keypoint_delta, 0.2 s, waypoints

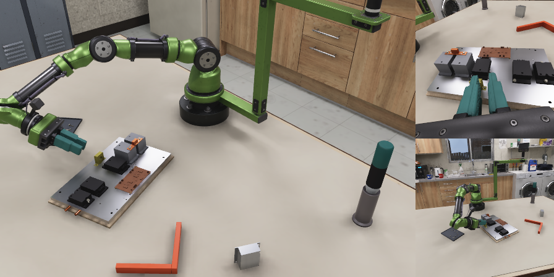R -355 675 888, 90 40 -20, -19 -6 -98, 16. Camera 757, 0 59 81, 100 0 0

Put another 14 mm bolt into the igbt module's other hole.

R488487523489525529497523519
